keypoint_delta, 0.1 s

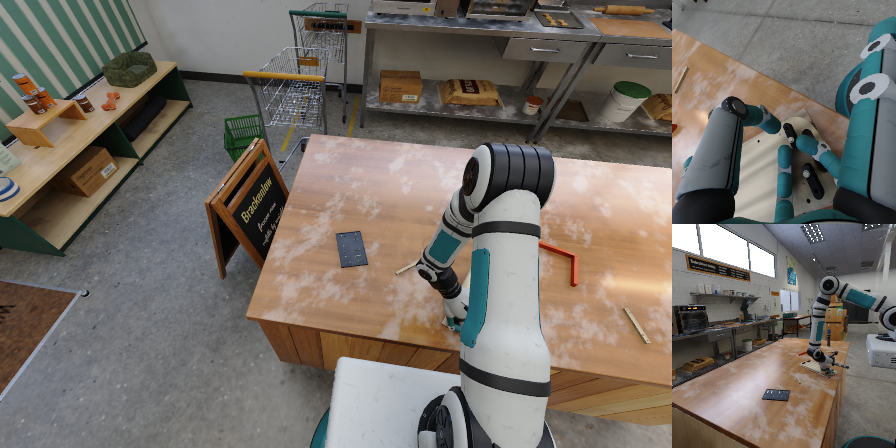R 416 855 293, 61 65 -46, -52 76 39, 28, tips 0 -19 133, 112 -37 129, 13 19 133, -13 20 134, -112 -37 129. Base. Camera 900, 0 78 62, 100 0 0

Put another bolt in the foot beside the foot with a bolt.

R500492500502495498498502502t500500500i500500500m499498499r499501500l500500500 B500500500
